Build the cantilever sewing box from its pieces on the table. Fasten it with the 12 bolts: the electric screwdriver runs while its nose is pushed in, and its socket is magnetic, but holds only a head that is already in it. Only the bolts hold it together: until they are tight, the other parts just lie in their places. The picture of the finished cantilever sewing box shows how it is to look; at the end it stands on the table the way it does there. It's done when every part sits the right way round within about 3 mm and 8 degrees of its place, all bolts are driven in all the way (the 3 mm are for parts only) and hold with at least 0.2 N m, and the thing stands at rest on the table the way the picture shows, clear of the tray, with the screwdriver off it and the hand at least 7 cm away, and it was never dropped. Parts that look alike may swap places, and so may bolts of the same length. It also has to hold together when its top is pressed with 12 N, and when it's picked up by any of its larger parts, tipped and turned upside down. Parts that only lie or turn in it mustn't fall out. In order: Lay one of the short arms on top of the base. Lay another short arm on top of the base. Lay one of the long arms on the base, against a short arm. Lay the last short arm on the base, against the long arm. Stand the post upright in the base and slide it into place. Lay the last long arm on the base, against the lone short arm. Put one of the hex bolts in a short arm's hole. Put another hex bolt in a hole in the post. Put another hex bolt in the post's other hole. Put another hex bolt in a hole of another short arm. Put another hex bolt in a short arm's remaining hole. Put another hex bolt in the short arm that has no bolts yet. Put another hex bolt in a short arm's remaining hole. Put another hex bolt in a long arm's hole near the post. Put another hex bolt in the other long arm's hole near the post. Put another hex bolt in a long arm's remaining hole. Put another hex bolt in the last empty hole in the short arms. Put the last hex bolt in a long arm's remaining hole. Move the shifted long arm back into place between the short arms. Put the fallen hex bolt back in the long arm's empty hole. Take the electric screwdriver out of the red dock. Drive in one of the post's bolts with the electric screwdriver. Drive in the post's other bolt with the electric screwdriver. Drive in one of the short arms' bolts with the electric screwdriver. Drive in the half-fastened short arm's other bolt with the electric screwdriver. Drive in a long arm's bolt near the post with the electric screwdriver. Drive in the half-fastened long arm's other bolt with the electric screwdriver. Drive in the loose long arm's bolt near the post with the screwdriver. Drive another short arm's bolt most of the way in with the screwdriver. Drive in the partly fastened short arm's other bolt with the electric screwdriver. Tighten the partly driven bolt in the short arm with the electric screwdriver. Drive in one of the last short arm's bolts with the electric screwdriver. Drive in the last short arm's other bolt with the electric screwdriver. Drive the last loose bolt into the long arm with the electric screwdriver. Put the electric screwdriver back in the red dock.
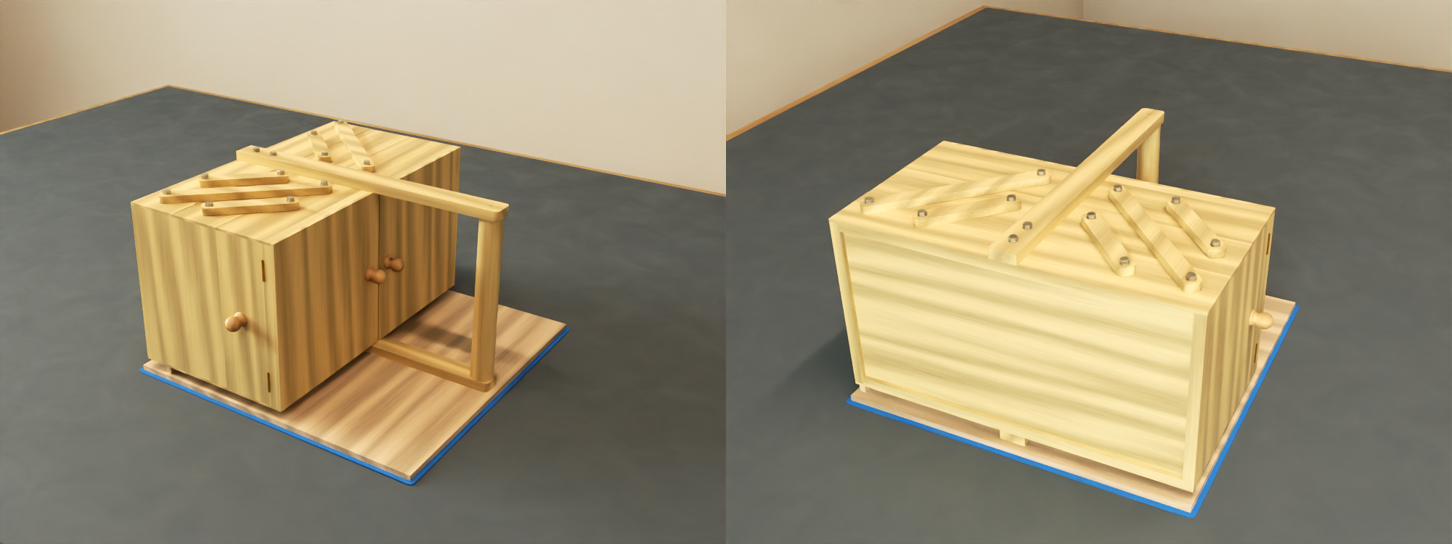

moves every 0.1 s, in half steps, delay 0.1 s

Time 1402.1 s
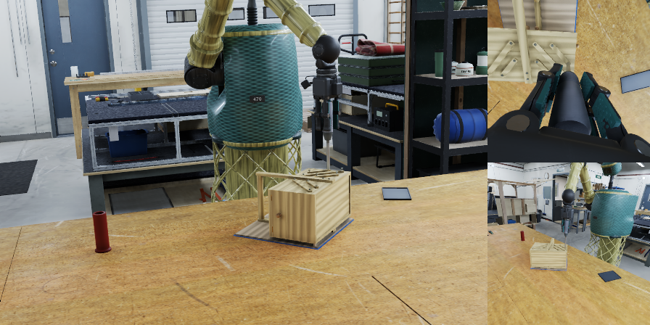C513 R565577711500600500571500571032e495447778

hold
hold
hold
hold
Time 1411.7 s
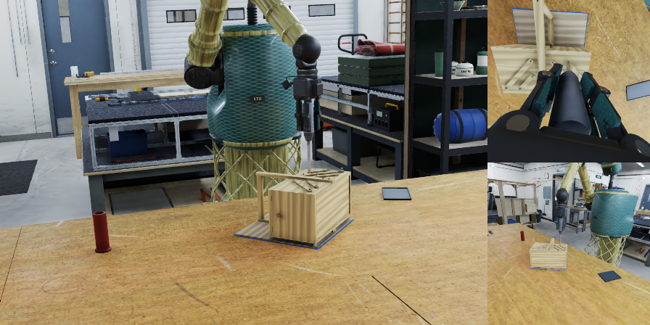C513 R549576707500600500571500571032e490443780

R500508500
hold
hold
hold
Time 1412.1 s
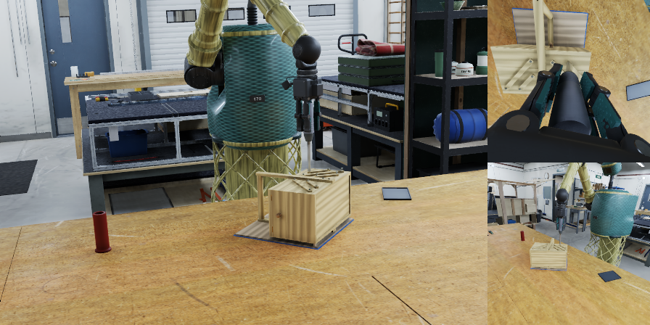C513 R549576707500600500571500571032e489444779

R500506500
R500508500
hold
hold
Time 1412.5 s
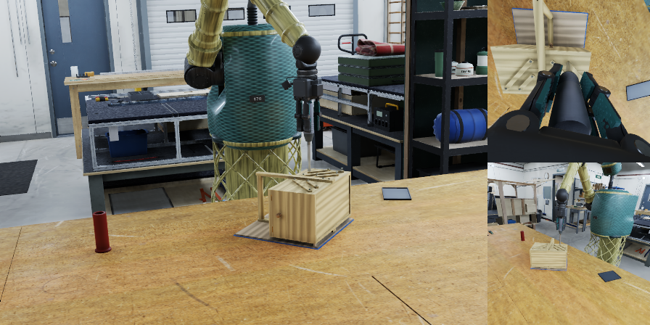C513 R549577707500600500571500571032e490444779

hold
hold
R500508500
hold
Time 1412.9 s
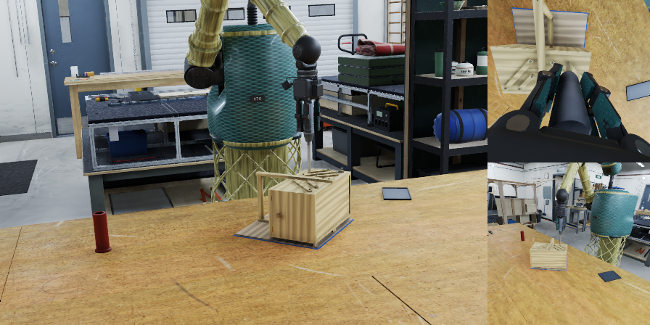C513 R549577707500600500571500571032e490444779

hold
hold
hold
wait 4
Re521500509
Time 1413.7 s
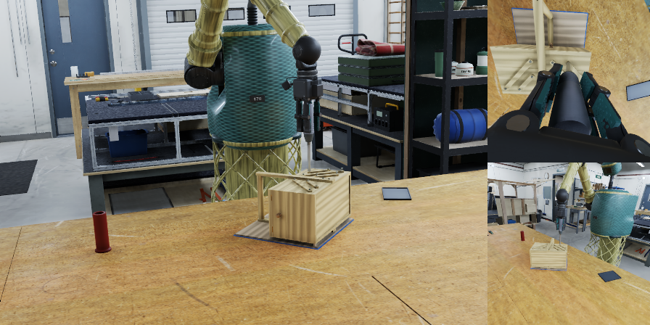C513 R549577707500600500571500571032e490444779

hold
hold
hold
hold
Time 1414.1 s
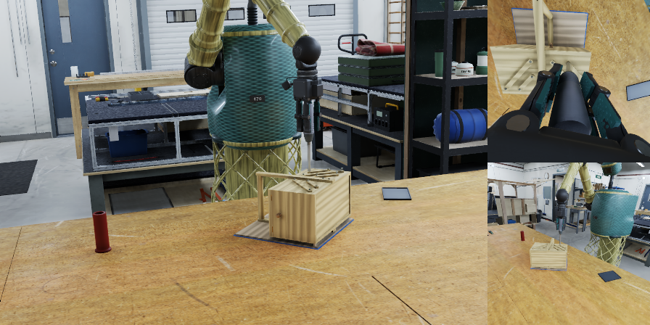C513 R549577707500600500571500571032e492443781

hold
hold
hold
hold
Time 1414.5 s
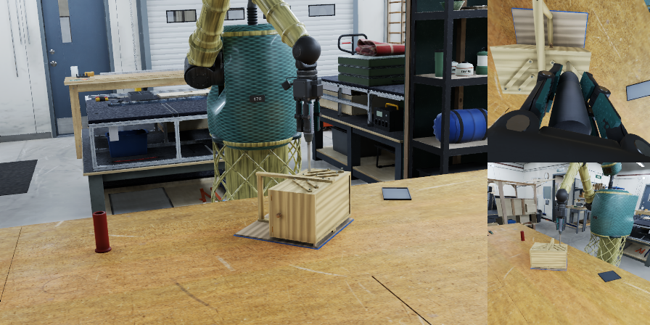C513 R549577707500600500571500571032e492443780

hold
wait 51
R500506502
R500502502
R500494500
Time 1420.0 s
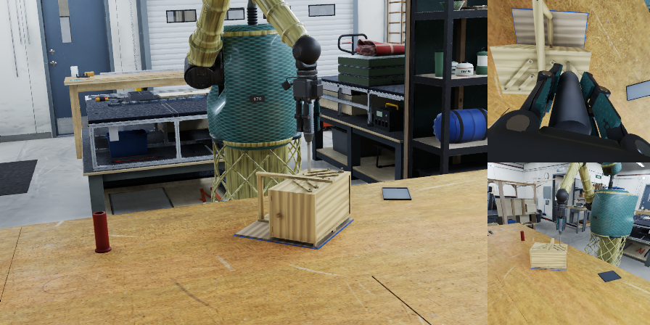C513 R549577707500600500571500571032e492443781

R500486498
R503482490
R507476479
R513486465
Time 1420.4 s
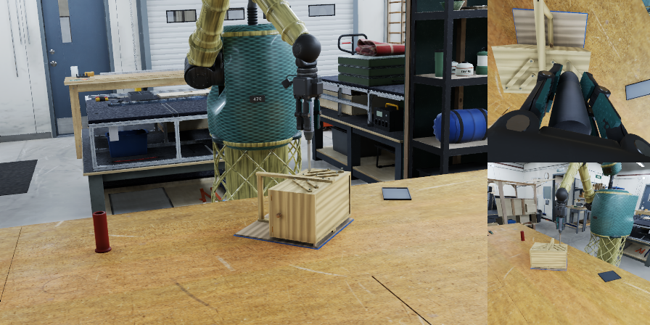C513 R549574706500600501571499571032e491443781

R519498448
R520502442
R517502446
R513498459
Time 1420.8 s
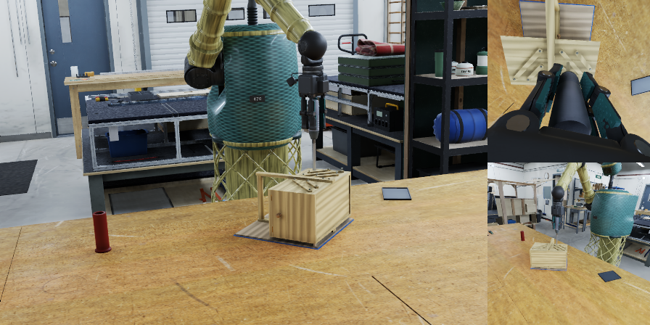C513 R553573696500600501571500571032e493448776

R512496473
R508496485
hold
hold
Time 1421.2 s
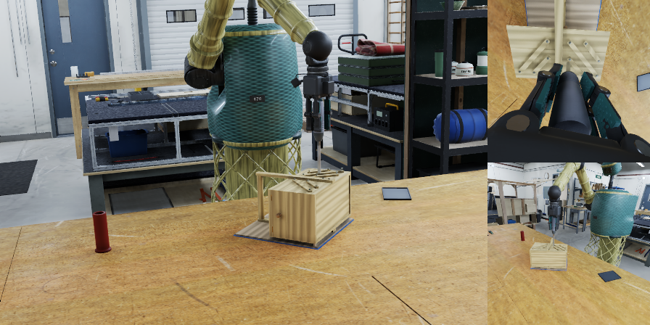C513 R555573690500600500571500571032e495452772

hold
hold
hold
hold
hold
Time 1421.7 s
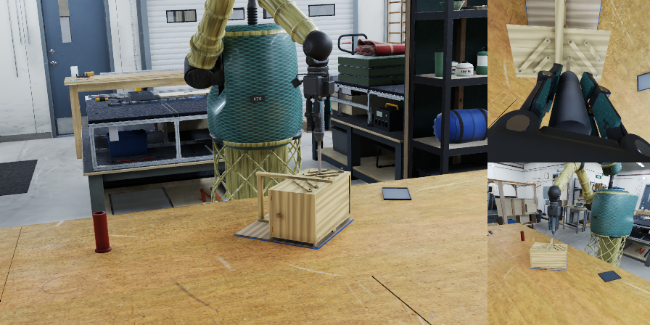C513 R555573690500600500571500571032e495452772

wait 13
R498498502
R495498505
R492496511
R492496517
R492498515
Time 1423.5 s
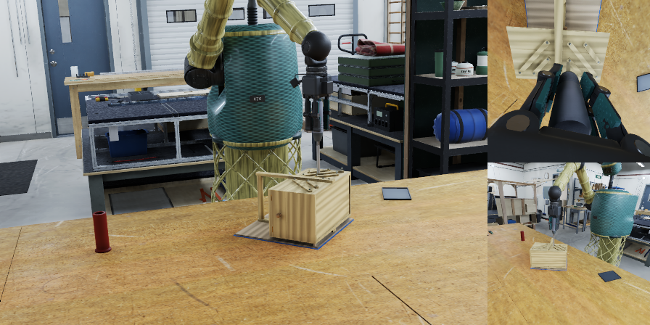C513 R554573691500600500571500571032e494451773

R497500510
R500500502
hold
hold
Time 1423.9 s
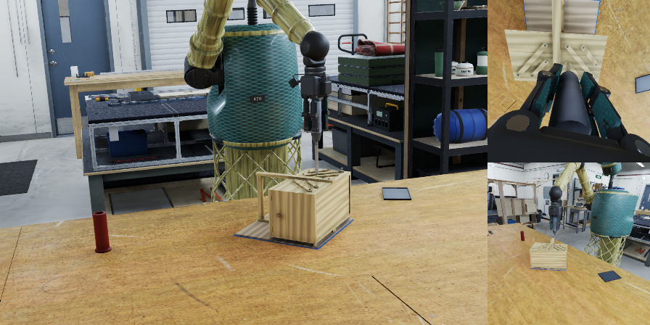C513 R553574693500600500571500571032e494450774

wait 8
R500498500
R498500500
hold
R500502500
hold
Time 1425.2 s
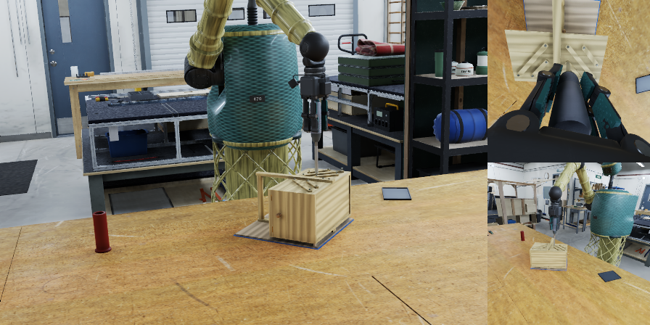C513 R553574692500600500571500571032e494450774

R502500500
R500500500
R498500500
R500500500
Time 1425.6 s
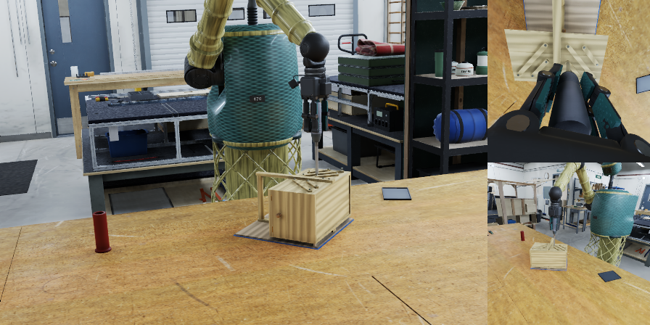C513 R553574692500600500571500571032e494450774

hold
R500500500
hold
R500500498
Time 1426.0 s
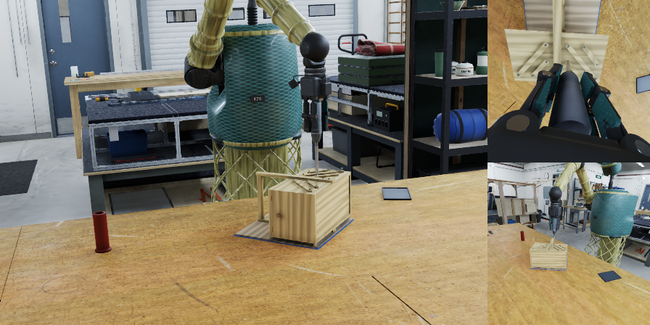C513 R553574692500600500571500571032e494451773

hold
hold
R500500500
R500500500
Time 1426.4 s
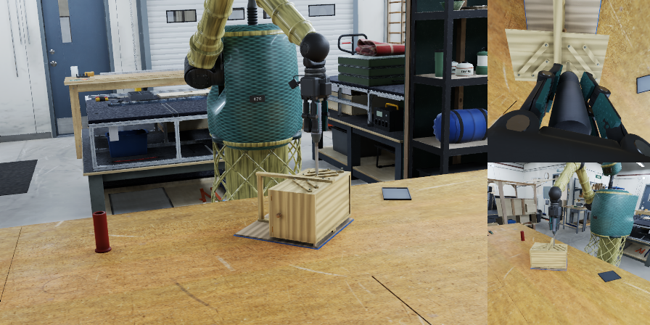C513 R553574692500600500571500571032e494451773

hold
hold
hold
R498500502
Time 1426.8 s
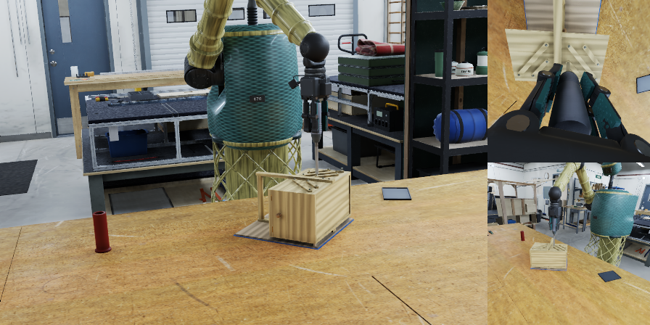C513 R553574692500600500571500571032e494451773

hold
R498500498
hold
R502500498
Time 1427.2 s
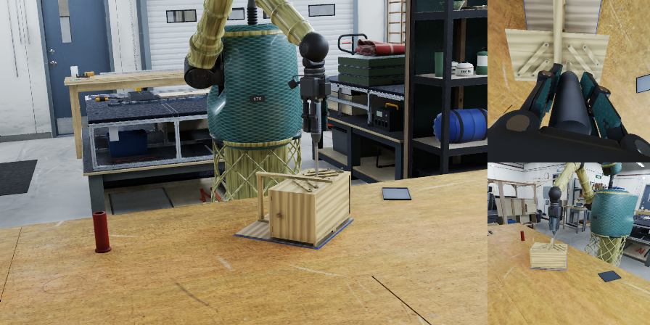C513 R553574692500600500571499571032e493451773

hold
R504500501
hold
R502500502
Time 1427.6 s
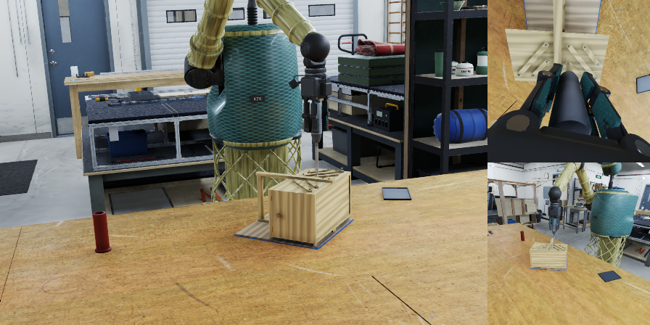C513 R554574691499600501571500571032e494451773

hold
R499500504
R498500502
hold
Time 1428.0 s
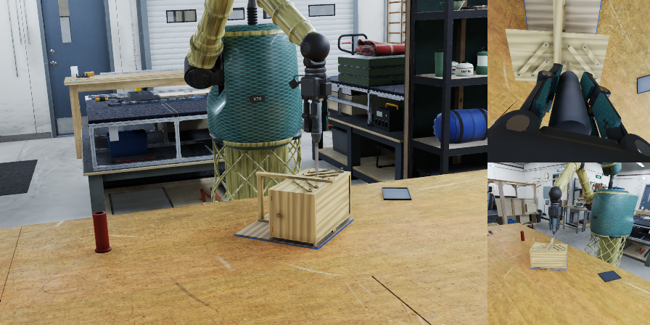C513 R553574692500600500571501571032e494451773

hold
R500500498
hold
hold
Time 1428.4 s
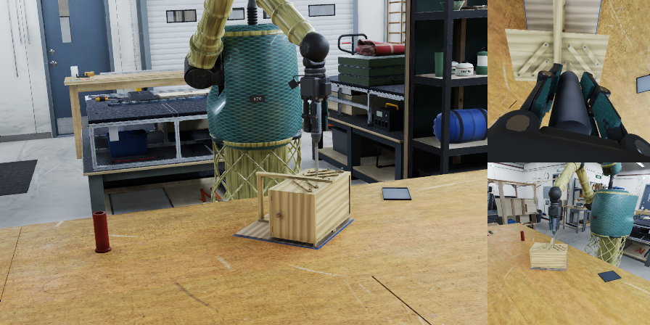C513 R553574692500600500571500571032e494451773

hold
hold
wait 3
Re519498511
hold
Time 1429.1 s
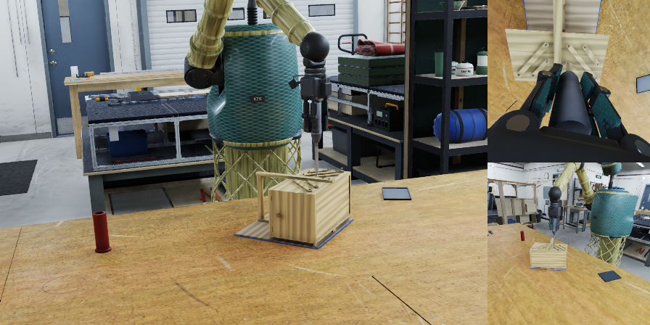C513 R553574692500600500571500571032e494451773

hold
hold
hold
R500504500
